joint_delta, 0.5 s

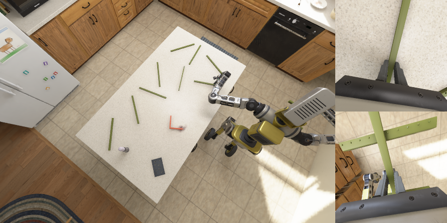R joints 115 56 -113 121 101 -82 62, 370 -215 151, -1 0 -100, 0 -100 0, 17. L joints -48 61 44 110 59 -95 115, 229 554 16, -9 18 -98, 89 46 0, 17. Torso joints 333. Base. Camera -698 543 1364, 26 16 -95, 61 -79 4

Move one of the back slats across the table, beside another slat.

R501499501499502498499483 L505501570527524425490483 B500500500
